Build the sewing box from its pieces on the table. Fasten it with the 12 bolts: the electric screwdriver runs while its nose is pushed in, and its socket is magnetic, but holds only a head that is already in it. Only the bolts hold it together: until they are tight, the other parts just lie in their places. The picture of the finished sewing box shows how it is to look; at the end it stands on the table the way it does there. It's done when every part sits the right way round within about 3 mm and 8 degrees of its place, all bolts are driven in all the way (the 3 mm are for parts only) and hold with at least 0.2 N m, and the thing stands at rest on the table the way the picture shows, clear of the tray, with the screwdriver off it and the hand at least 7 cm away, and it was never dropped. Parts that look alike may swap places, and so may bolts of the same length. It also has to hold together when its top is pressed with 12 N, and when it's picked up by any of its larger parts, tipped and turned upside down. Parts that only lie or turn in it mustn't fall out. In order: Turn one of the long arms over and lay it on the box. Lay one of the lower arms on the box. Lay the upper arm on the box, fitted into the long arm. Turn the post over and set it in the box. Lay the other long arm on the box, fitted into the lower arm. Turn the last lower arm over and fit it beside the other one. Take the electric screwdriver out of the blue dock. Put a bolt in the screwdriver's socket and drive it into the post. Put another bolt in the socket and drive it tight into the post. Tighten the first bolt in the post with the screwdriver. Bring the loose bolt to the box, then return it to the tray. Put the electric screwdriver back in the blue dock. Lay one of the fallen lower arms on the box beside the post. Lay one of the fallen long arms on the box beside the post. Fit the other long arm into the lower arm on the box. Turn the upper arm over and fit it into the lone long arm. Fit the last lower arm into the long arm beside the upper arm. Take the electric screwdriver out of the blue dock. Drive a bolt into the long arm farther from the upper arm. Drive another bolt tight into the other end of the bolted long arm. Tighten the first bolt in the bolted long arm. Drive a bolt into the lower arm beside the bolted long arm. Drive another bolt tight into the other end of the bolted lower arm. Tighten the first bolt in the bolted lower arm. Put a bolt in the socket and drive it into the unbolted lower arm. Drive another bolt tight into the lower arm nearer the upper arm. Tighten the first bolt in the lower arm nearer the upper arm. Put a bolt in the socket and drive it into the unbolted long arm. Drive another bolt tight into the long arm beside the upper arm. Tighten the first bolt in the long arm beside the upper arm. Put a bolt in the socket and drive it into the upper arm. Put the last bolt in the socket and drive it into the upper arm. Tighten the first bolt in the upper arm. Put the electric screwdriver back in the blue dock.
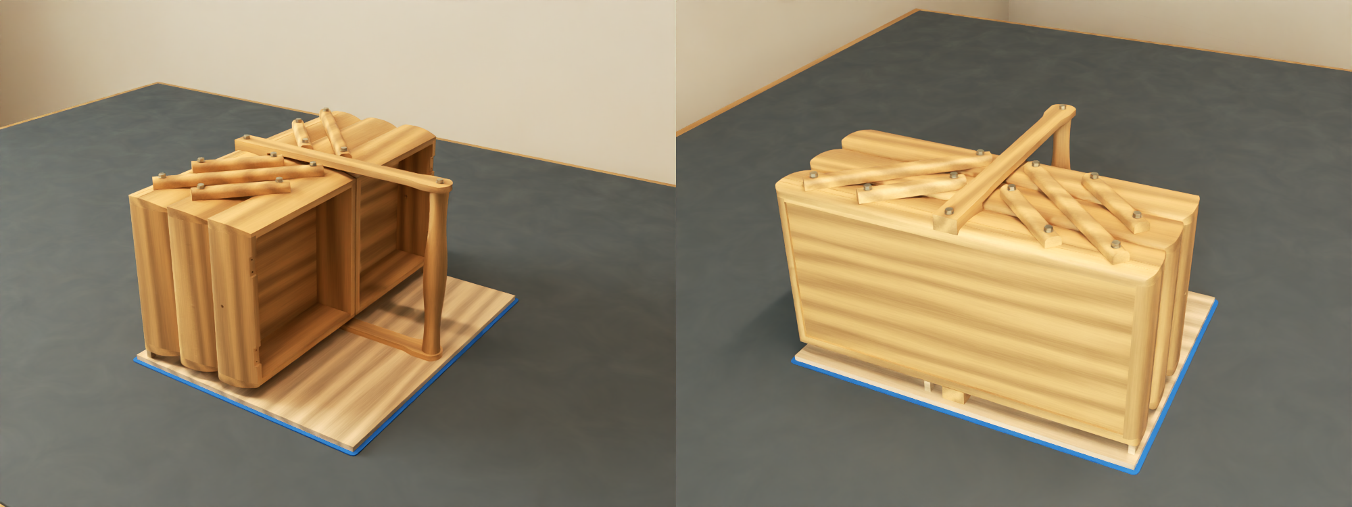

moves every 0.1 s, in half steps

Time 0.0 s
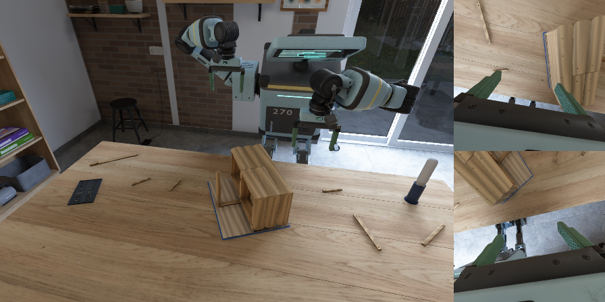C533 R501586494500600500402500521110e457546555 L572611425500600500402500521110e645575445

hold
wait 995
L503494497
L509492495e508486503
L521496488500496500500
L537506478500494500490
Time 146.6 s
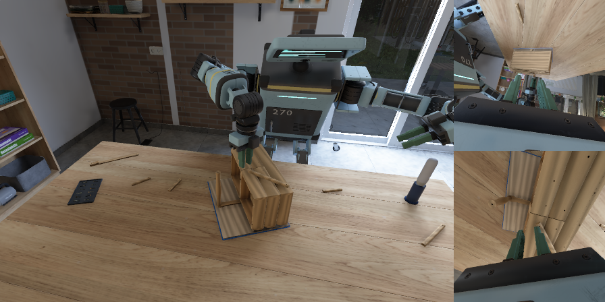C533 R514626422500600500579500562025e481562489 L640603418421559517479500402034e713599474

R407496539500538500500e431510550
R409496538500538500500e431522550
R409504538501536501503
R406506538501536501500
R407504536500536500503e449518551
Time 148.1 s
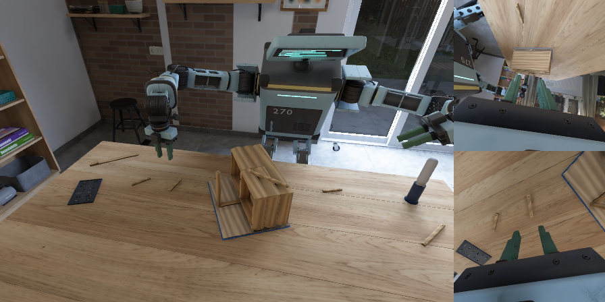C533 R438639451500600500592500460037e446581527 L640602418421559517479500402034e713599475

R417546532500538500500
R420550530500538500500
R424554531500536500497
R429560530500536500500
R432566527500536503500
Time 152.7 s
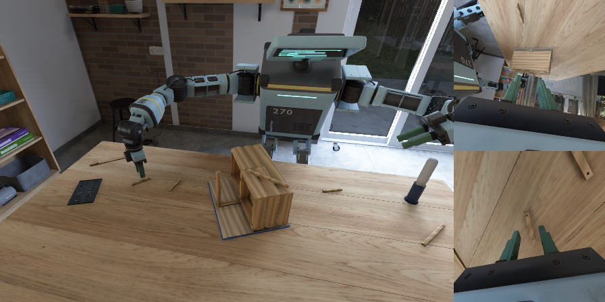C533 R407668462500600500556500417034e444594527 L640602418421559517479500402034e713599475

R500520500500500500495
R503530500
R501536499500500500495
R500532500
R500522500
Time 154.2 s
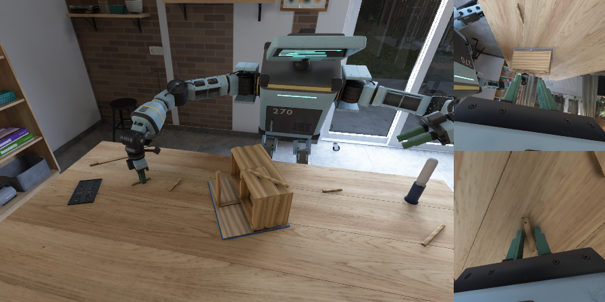C533 R407678462500600500556500417020e445598525 L640602418421559517479500402034e713599475

R500500500500500500495
hold
R500500500500500500495
hold
R500500500500500500497
hold
R500500500500500500497
R500500500500500500497
R500500500500500500497
R500500500500500500497
R500500500500500500497
R500500500500500500497
R500500500500500500497
R500500500500500500497
R500500500500500500497
R500500500500500500497
R500500500500500500497
R500500500500500500497
R500500500500500500505
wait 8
R500498500
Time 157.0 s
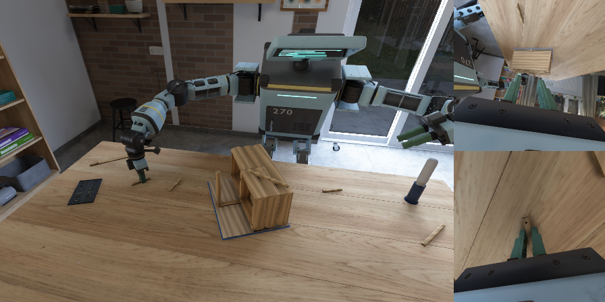C533 R407678462500600500556500417011e445598525 L640602418421559517479500402034e713599475

R500494500
R500486500
R503472500500498500500e497480506
R510458502
R523440500500496500500
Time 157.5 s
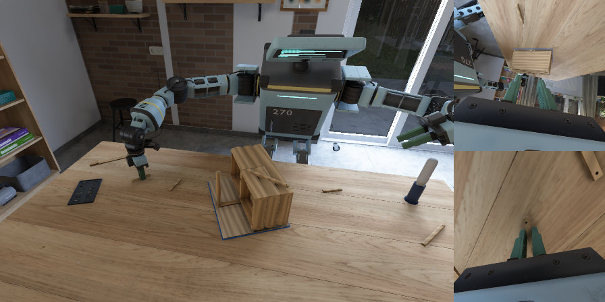C533 R408672462499600500557500418011e444595527 L640603418421559517479500402034e713599474

R535428496500494500500
R550422497501492499500
R562420496501490499500
R569424494501490499500
R575432494501490499500
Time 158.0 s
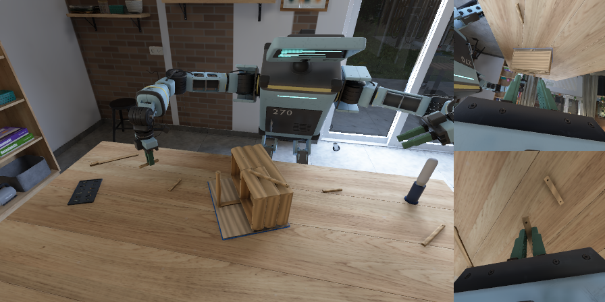C533 R422652462499600500563500422011e442588536 L640602418421559517479500402034e713599474

R582438493500488500500
R586444492500490500500
R589450492501490499500
R592454489501490499500
R596460491501490499500
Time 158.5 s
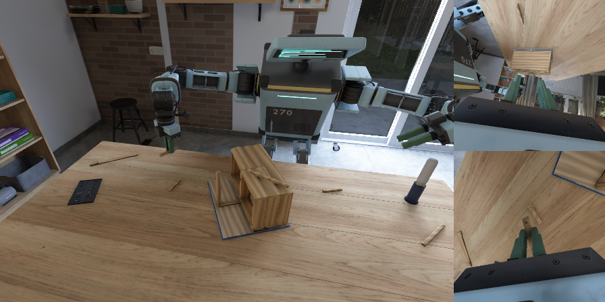C533 R446637460499600500570501429011e443584537 L640602418421559517479500402034e713599474

R599466491501488499500
R602470491501488499500
R602476491501490499500
R603480492500490500500e515474466
R603484495500490500500
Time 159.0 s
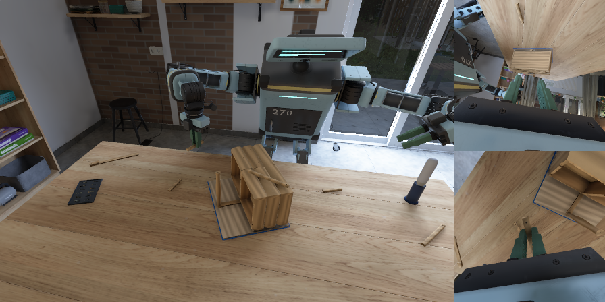C533 R474629458499600500577501437011e445578529 L640603418421559517479500402034e713600474

R605486494500490497500
R605492491500490497500
R602498491501490499500e529470444
R605500491500488500500
R603506492500488500500
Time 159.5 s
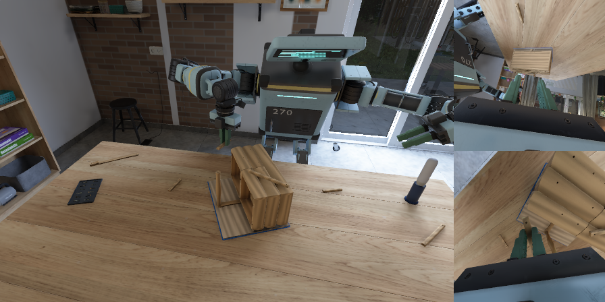C533 R502627457499600500583501445011e453571515 L640602418421559516479500402034e713599474

R601514495501490499500
R586516495500492497500e539486448
R564518494499494499500
R538516497
R520512498500498500500
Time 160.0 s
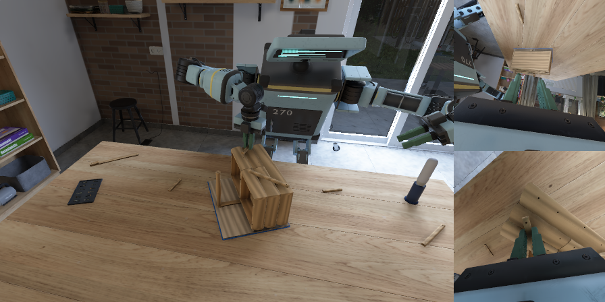C533 R523631456499600500587501450011e463568503 L640602418421559517479500402034e713599474

R507508499
hold
hold
hold
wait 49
R499502501
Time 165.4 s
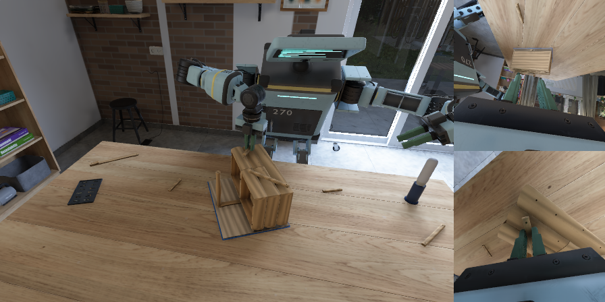C533 R524632456499600500587501451011e463569502 L640602418421559517479500402034e713599474

R497506503
R496508501
R496508501499500499500
R496510504
R496510504501500499500
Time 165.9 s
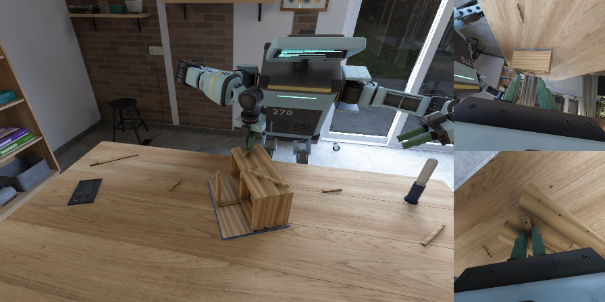C533 R522634457500600500587500451011e462570503 L640602418421559517479500402034e713599474

R497508503
R497508500
R500508500
R500506500
R500504500
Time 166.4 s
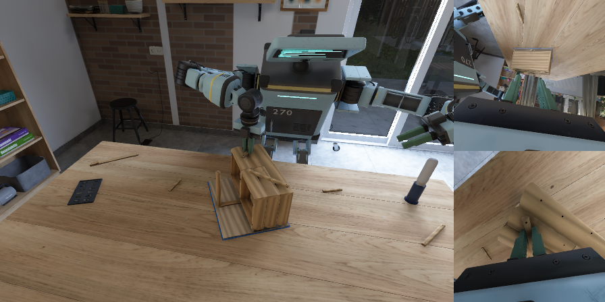C533 R522636457500600501587500451011e461571503 L640602418421559517479500402034e713599474

R500504500
R500506500
R500500500500500500500
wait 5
R500500500500500500514
R500500500500500500509
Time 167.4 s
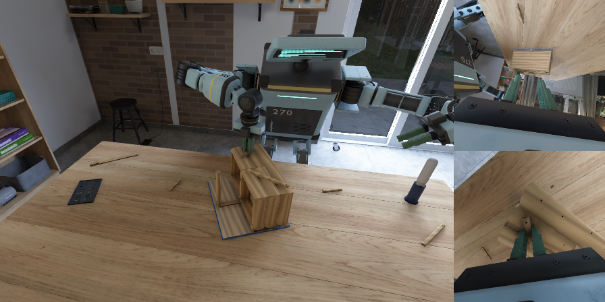C533 R522636457500600500587500451020e461571503 L640602418421559517479500402034e713599474

hold
hold
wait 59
L500496500
R500498500 L499492501500504500500
R500496500 L494490508500510497500
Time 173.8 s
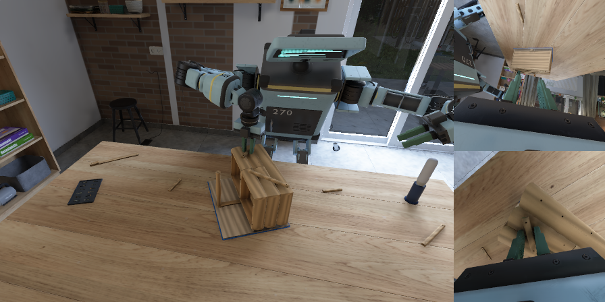C533 R522636457500600500587500451020e461571503 L640602418421559517478500402034e712599474

R500494497 L490494513497516494500
R499492499 L487504518497524491500
R500490500 L484514521496530490500
R500490500 L483520522496532490500
R497488500 L484522521496534490500
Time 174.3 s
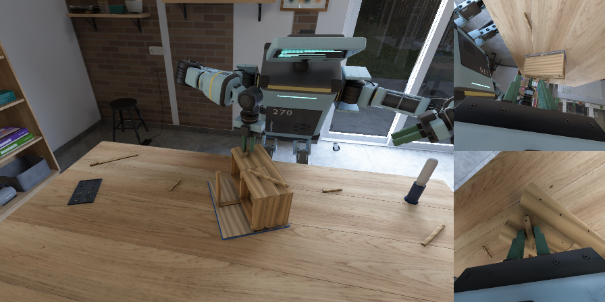C533 R522634457500600500587500451020e461570503 L636603423432565533457500410034e707599467

R494486500 L485524520493534490500
R493484501 L487526518493534490504
R490484501 L487526518493536490500
R486484500 L487526518492536491500
R482486501 L488528517490534493500
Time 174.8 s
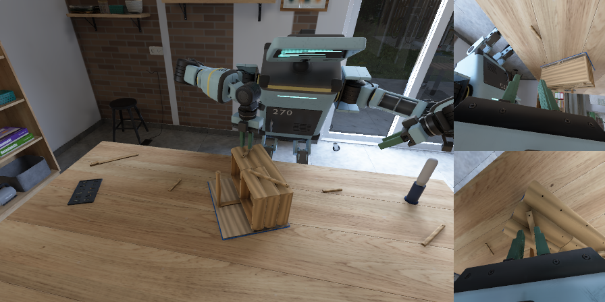C533 R520630457500600500587500451020e460569505 L632610428452573548429500429038e699600461

R479486501 L490528518490534493500e480492485
R475488500 L490528515490534493500e483482488
R470490501 L488528514492534494503e483482488
R467494501 L488530514492534494500e483484488
R465494501 L490528513489534494500e483484488
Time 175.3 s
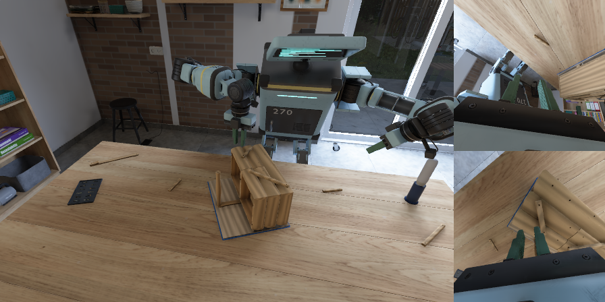C533 R512627457500600500587500451020e457569510 L629618432473580554410500456038e694597457

R463496502 L490526513487534496500e485482490
R463498502 L490528513489534497503e486484491
R462500501 L490528510489534497497e486484491
R462502501e487506521 L490530510489534497500e485482493
R462504501 L490530510489534500500e486484494
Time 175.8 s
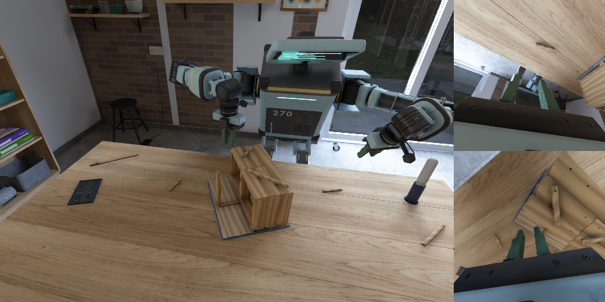C533 R502627457500600501587500451020e453573516 L626626436494586550401501487038e690593454

R463502499 L489528508487534501500e487480496
R463512502 L490534510489534500500e486484494
R462508501e488518520 L489528508489536500500e486484494
R460506502 L489528508489534503505
R462506503 L489528508489534503500
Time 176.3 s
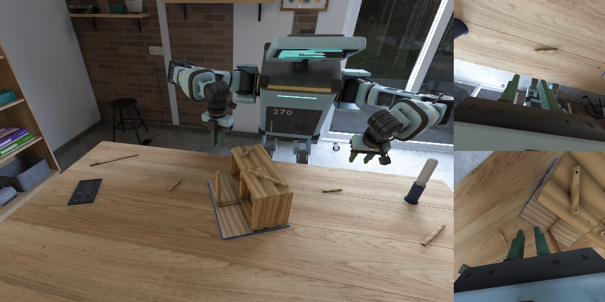C533 R491629457500600501587500451020e449575521 L623635438508591540402500520043e687589453

R465504501 L487528507487534504497
R463510502 L489532508490534504500
R462510501 L487530507490534507500e494504497
R463508499 L487530507490534507500
R465508501 L490530507489534505500
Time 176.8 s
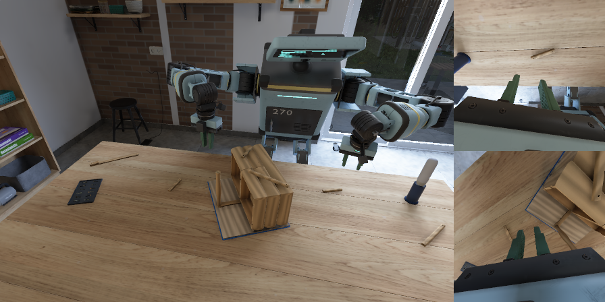C533 R481630457500600500587500451020e447578525 L620643440515595526414500551040e684591451

R465510501 L489530505490534507500
R462510501 L486528505491534508500
R462510501 L487530507491534508500
R463510502 L487532507491534508500
R463508502 L487532507494534508500
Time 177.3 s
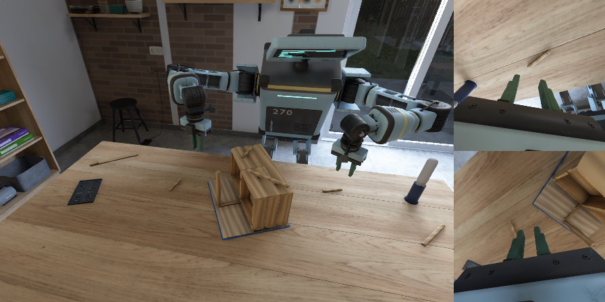C533 R471633457500600500587500451020e445581529 L616651442515598513435500576040e684595451

R465508501 L487532507494534508500
R466508499 L486530505493534510500
R467508501 L487530507494534511500e506510503
R473506501 L487530507497534511500
R479506501 L487532507497534511500
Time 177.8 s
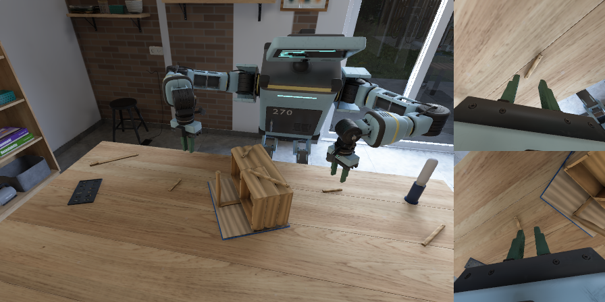C533 R462635457500600500587500451020e444583531 L613660443508600504463500593040e684599451

R482504501 L487534507497532511500
R484502501 L491530505497528508500
R486502500 L493528504498522507500
R489502500 L494522503500514506500
R493502501 L499514501500506503500
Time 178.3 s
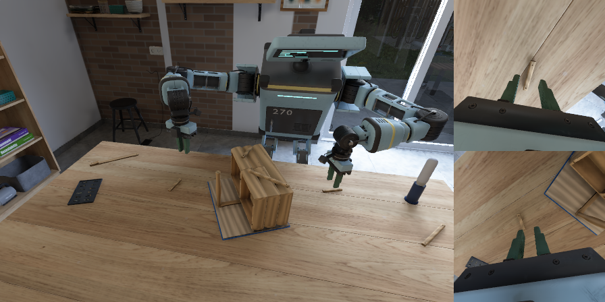C533 R458636457500600500587500451020e444583532 L610668445501600501486499599040e686604452

L500506500499502501500
hold
hold
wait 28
L500502500500500500495
L501512501
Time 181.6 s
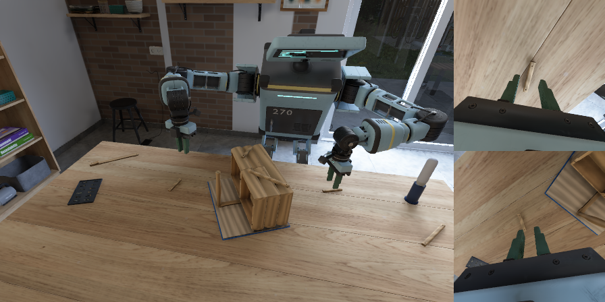C533 R457636457500600500587500451020e443584532 L610668445501600500487500599039e686604452

L503522503500500500495
L501530501500500500495
L501534501
L501530501500500500495e500508500
Re501492499 L501520501
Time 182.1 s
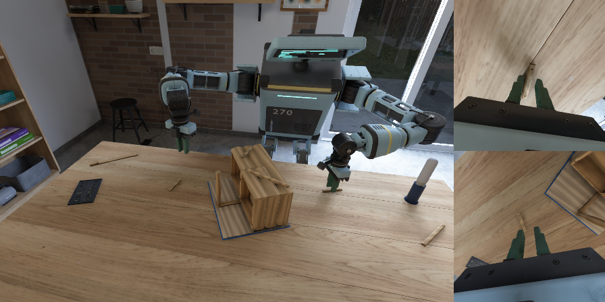C533 R457636457500600500587500451020e443584532 L611676445501600500487500599025e686607453

L500512500
L500508500
L500506500
hold
L500500500500500500503
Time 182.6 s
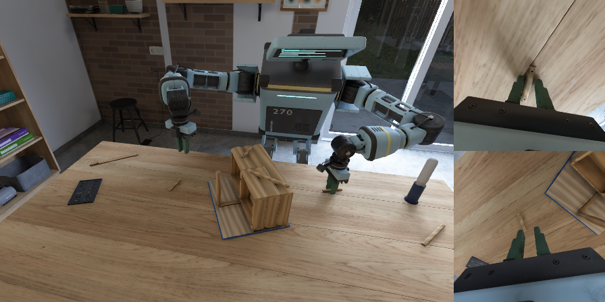C533 R458636457500600500587500451020e444583532 L611678445501600500487500599025e686608453

L500500500500500500495
L500500500500500500495
L500500500500500500495
hold
L500500500500500500495
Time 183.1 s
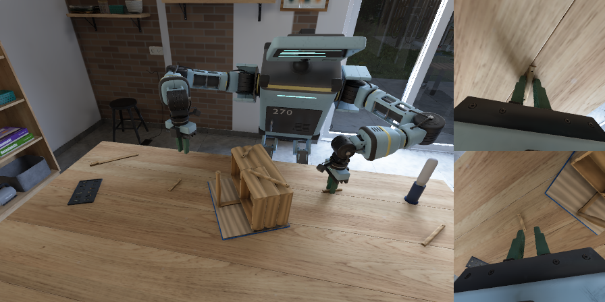C533 R457636457500600500587500451020e444583532 L611678445501600500487500599017e686608453

L500500500500500500495
L500500500500500500495
L500500500500500500496
hold
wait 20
L500496500
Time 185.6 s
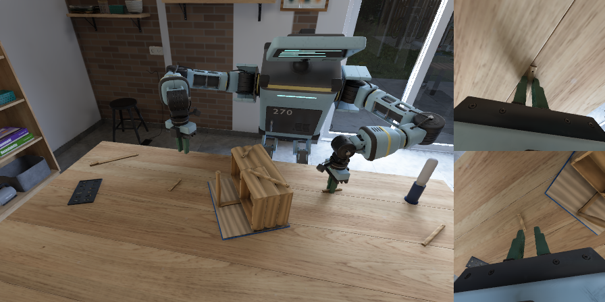C533 R457636457500600500587500451020e444583532 L611678445501600500487500599012e686608453

L500484500
L500464500
L500436500
L500414500
L500400500
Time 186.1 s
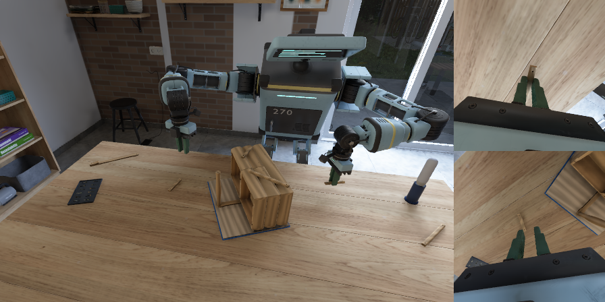C533 R458636457500600500587500451020e444583532 L611665445500600500487500599012e687602453

L500396500e503446500
L500392500
L500394500
L500398500
L499408499e494452503
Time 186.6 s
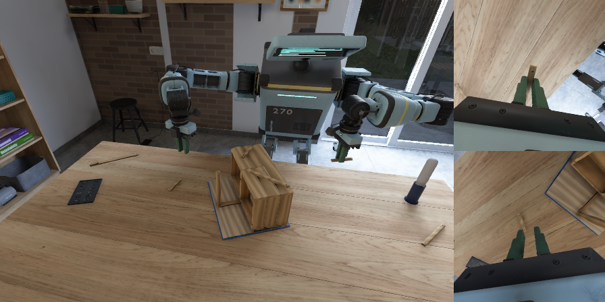C533 R457636457500600500587500451020e444582532 L611636445500600500487500599012e687589453

Re500504500 L499432501
L500460500e496478501
L500484500
hold
hold
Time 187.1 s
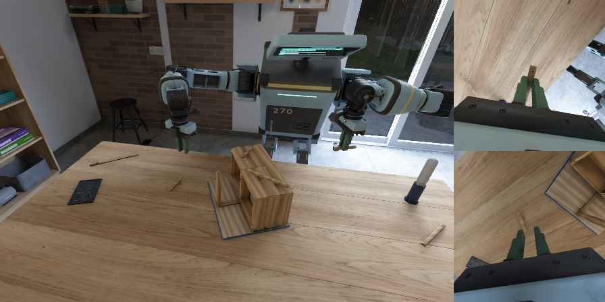C533 R457636457500600500587500451020e444582532 L611625445501600500487500599012e686583453

L500502500
hold
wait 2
B500499500
B502496500
B506491500
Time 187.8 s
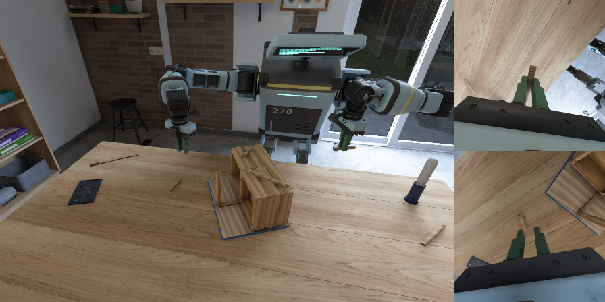C533 R457636457500600500587500451020e443582532 L610625445500600500487500599012e685583453

B509485500
B512480500
B515475500
B517471500
B519468500
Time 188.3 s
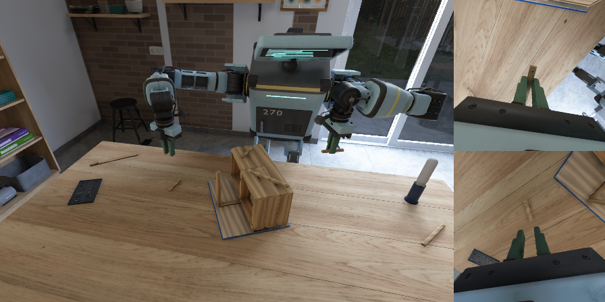C533 R440636451500600500587500451020e426582527 L593625439500600500487500599012e668583447

B520466500
B521465500
B522464500
B521465500
B520466500
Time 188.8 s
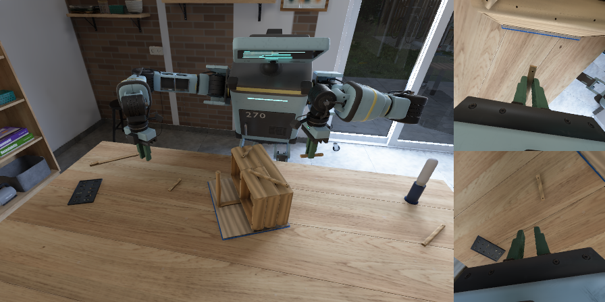C533 R421636445500600500587500451020e409582521 L574625433501600500487500599012e651583441

B519467500
B518470500
B516474500
B513478500
B510483500
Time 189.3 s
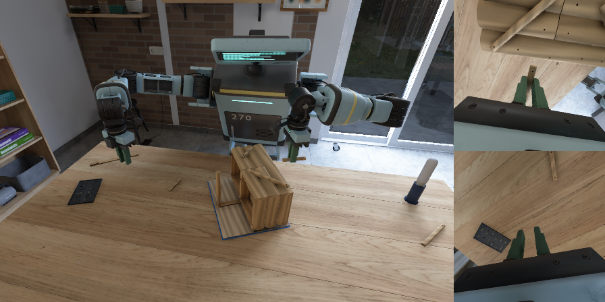C533 R404636439500600500587500451020e392582515 L557625427501600500487500599012e634583436

B507488500
B504494500
hold
hold
hold
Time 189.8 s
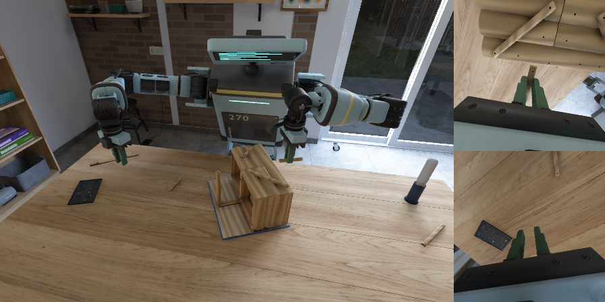C533 R402636438500600500587500451020e388582514 L555625426501600500487500599012e630583434

hold
hold
hold
hold
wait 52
L500496500
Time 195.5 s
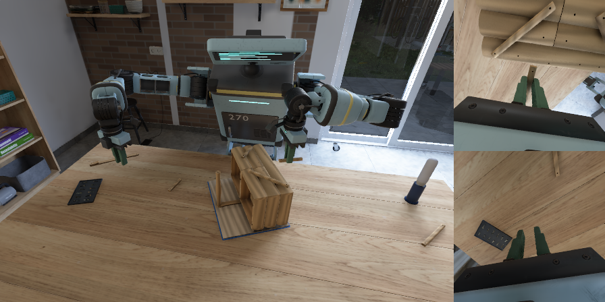C533 R402636438500600500587500451020e388582514 L555625426501600500487500599012e630583434

L500488500
L497480500500502500500
L494474500500506500500
L489476497500512500500
L480480494500520500500
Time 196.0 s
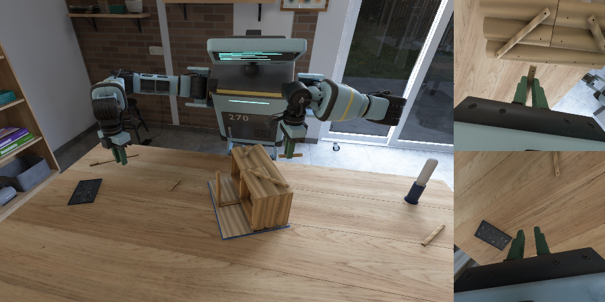C533 R402636438500600500587500451020e388582514 L554620426501600500491500600012e629581434

L473492492500528500500
L469504491500532500500
L466512491500534500500
L468516489500534500500
L470520492500534500500
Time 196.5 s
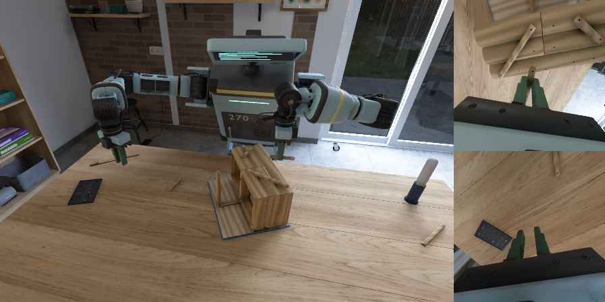C533 R402636438500600500587500451020e388582514 L546621423501600500521499598012e620582430

L472524494499536501500e475508491
L473526492499534501500
L476526492500534500500
L480528494500530500500
L486528497500522500500
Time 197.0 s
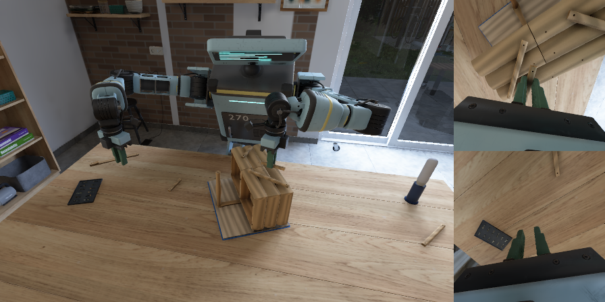C533 R402636438500600500587500451020e388582514 L539628421501600500551499586012e614586427

L492522497500514500500
L496516499
L500510500500502500500
hold
hold
